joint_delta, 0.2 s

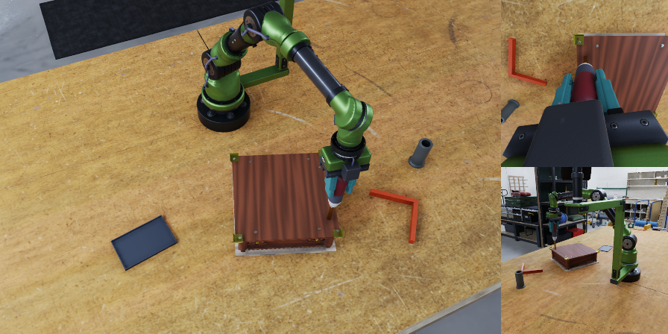R joints -13 32 -5 66 -26 91 -8, 517 78 232, 11 -2 -99, -19 -98 0, 33. Camera 943 -341 1097, -53 24 -81, 41 91 1

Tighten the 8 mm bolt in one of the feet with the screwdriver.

R500501500505502494503489
